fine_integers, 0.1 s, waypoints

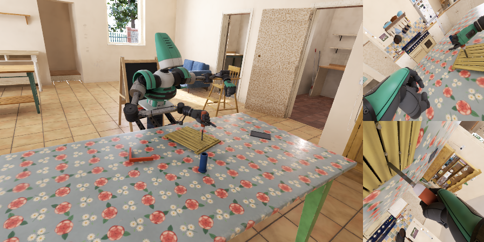R 647 -142 922, 94 -34 -10, 32 93 -18, 0, tips 33 78 94, 29 110 121, 5 34 72, -9 30 66, -21 28 65. L 551 241 1008, 22 -14 -96, -79 55 -26, 3, tips 18 -34 107, 18 -60 108, 6 -43 74, -10 -40 66, -21 -39 59. Base. Camera 1310 -1151 1424, -61 69 -38, 73 68 6
64727,-14151,92163,1373,16839,-3983,0,3298,7792,9383,2915,11008,12145,543,3443,7164,-885,2992,6614,-2096,2844,6546,55061,24055,100820,-13860,26529,-3497,312,1772,-3359,10669,1840,-6025,10763,625,-4317,7397,-1003,-4011,6620,-2122,-3908,5934,0,0,0

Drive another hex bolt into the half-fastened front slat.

64756,-15468,91353,2065,17072,-3159,0,3267,7834,9344,2781,10937,12287,544,4443,5562,-1003,4345,5370,-2211,4051,4567,55177,23998,100782,-13893,26620,-3337,266,1775,-3365,10669,1831,-5958,10746,621,-4361,7379,-1003,-4011,6630,-2119,-3907,5942,18,-37,10
